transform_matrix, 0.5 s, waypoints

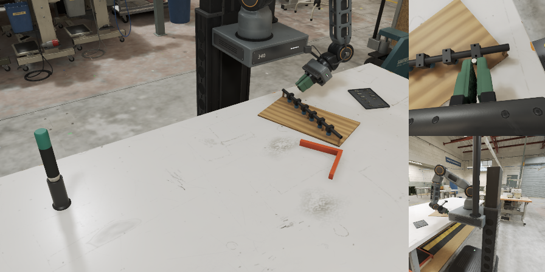R 377 -8 67, -12 -79 -60, -99 15 -1, 6. Base. Camera 1317 -970 732, -71 41 -57, 50 86 -1
matrix: -0.095 -0.988 -0.119 0.377 -0.589 0.152 -0.794 -0.008 0.803 -0.005 -0.596 0.067; gripper: 0.006
base: 0.000 0.000 0.000

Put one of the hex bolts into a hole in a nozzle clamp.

matrix: -0.093 -0.988 -0.122 0.376 -0.583 0.154 -0.798 -0.015 0.807 -0.003 -0.591 0.063; gripper: 0.000
